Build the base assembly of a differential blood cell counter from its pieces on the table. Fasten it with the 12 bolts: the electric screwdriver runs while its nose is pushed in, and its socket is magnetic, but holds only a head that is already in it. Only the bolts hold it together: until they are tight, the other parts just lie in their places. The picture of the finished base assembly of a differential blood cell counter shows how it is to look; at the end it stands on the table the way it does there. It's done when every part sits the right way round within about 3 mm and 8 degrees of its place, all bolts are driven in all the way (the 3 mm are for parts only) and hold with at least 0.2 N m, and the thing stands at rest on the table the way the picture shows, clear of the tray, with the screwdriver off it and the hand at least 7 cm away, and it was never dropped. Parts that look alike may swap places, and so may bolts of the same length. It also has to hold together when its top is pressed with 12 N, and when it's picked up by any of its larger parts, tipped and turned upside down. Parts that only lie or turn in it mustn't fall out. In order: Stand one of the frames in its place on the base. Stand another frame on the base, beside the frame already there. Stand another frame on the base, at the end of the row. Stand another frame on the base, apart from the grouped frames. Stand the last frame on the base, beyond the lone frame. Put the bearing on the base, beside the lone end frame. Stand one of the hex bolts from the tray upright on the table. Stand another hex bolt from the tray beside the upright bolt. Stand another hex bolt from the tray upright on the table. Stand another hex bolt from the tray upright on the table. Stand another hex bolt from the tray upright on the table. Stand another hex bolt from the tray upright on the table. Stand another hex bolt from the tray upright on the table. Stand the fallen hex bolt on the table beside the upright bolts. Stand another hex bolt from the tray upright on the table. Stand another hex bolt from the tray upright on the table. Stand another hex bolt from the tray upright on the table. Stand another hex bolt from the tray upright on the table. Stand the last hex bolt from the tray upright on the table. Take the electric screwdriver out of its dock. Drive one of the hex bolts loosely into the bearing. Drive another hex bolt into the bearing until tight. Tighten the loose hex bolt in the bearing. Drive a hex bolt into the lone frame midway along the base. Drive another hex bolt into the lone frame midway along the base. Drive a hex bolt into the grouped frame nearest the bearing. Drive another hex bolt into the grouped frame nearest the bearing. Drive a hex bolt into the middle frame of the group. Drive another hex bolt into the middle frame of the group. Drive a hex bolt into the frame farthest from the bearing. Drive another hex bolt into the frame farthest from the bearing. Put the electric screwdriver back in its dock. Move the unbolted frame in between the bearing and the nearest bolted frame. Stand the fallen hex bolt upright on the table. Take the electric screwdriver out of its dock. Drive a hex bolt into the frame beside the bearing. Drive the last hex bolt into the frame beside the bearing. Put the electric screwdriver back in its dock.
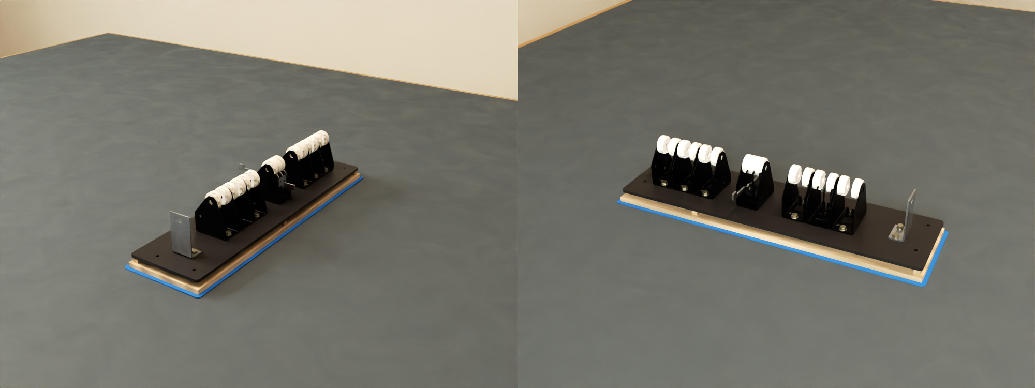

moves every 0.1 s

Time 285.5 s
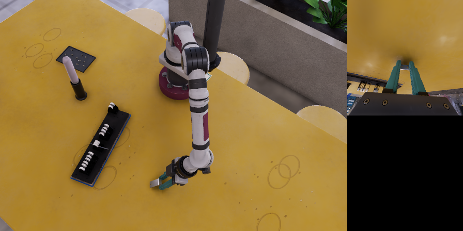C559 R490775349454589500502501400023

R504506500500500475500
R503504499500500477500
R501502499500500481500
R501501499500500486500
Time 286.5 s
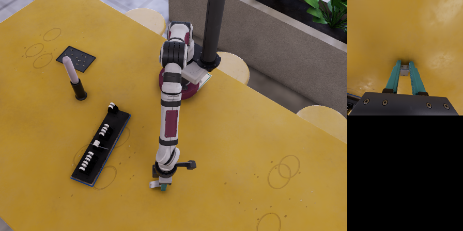C559 R491777349492600500502501400023

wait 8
R500500500500500499515
R500500500500500499512
R500500500500500500500
hold
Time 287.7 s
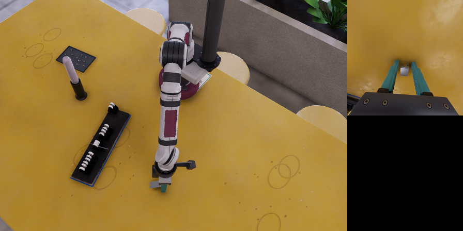C559 R491777349492600500502500400035

R500499500
R500493500
R500486500
R506480506502501497500
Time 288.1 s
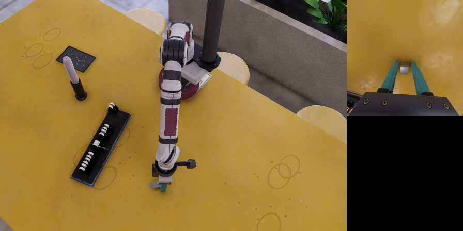C559 R491774349492600500502500400035

R513478513505503493500
R526480523507505487500
R538482531509507482500
R545481533509509478500
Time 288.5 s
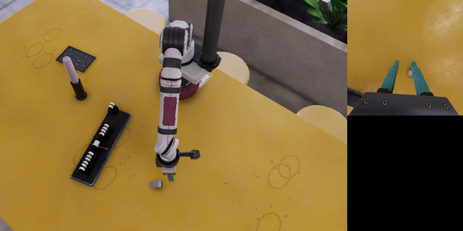C559 R501766357508599508497508400035

R546479530509511476479
R545475525508512475500
R545471521506513474500
R545469514504515474500
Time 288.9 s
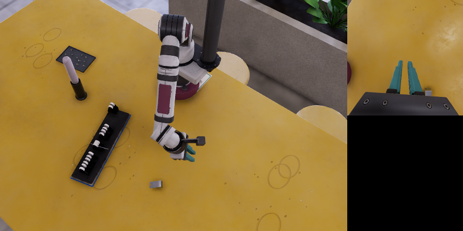C559 R519756368541590513485521403014

R544469507502516475500
R538471499500518476500
R531473492498520477500
R523478485496522480500
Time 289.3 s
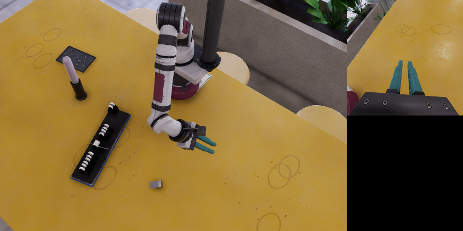C559 R535744368570572499470528409014

R516482479495523483500
R506488476494524486500
R496494475493524489500
R487500476493525492500
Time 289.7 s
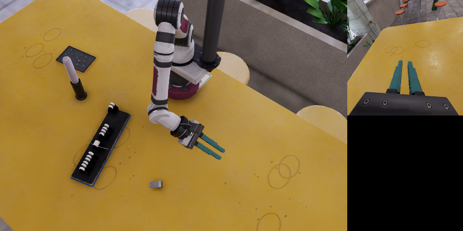C559 R539739359577555469447529420014

R481505478494525495500
R474511480494525498500
R469516482495525501500
R462522486496525504500
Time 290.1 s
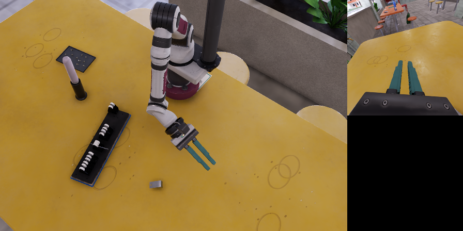C559 R529742350564548440424526440014

R458527489497525506500
R455531494498524508500
R455534499500524509500
R454536505501523510500
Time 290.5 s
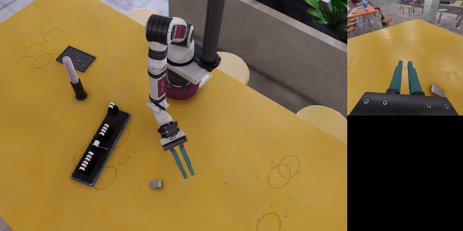C559 R511754347536550422407516468014

R454535511502521511500
R459533513503518511500
R466531512504516510500
R478523507503511507500
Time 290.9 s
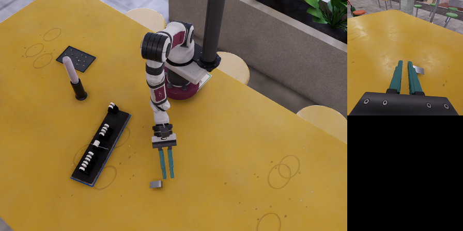C559 R495767351508556417400504492014

R488513503502506504500
hold
hold
hold
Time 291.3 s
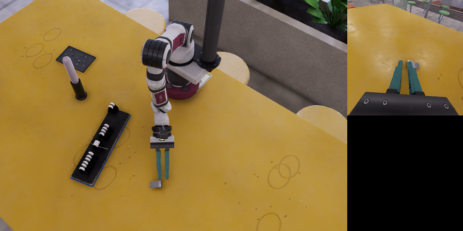C559 R492770352502557418400500497014

hold
hold
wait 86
R508496494498496500500
R520489485496488500500
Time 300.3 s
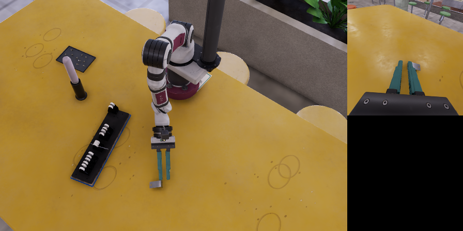C559 R494769350505556417400500494014

R532483479493481500500
R539479478491475500500
R543478481490472501500
R543477485490471502500
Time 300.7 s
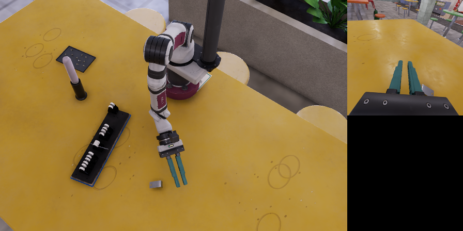C559 R510761342533547418408496461014

R541478491490471502500
R540479496491471503500
R537482501491470505500
R534485503491470506500
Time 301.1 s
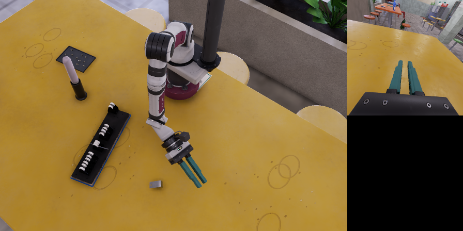C559 R526753341561540432431484429014

R530489506491471507500
R527491509492472508500
R523494512492472509500
R518497514492472510500
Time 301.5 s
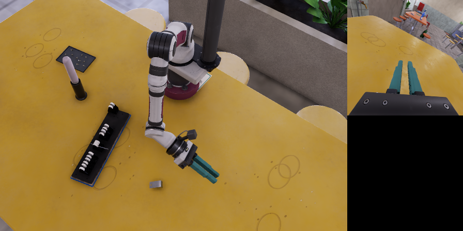C559 R536750345578542454466468412014

R512500514492473511500
R506503515492473512500
R500506514492474514500
R495508512493475515500
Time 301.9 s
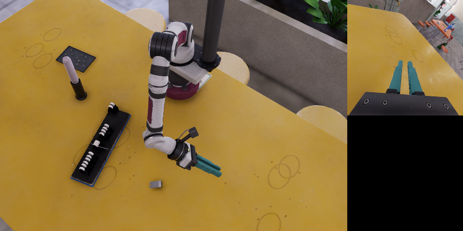C559 R538752351582554479507455411014

R490509509493476515500
R485510507493476516500
R480511505492476517500
R476511503492477518500
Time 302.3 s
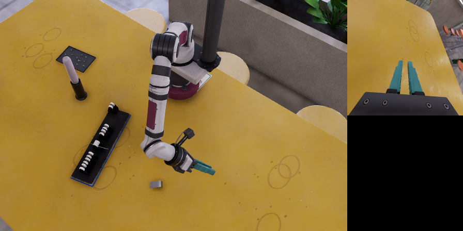C559 R531756353571570499546452425014

R472511500492478519500
R468510496492479520500
R465508492492480521500
R461506489492480521500
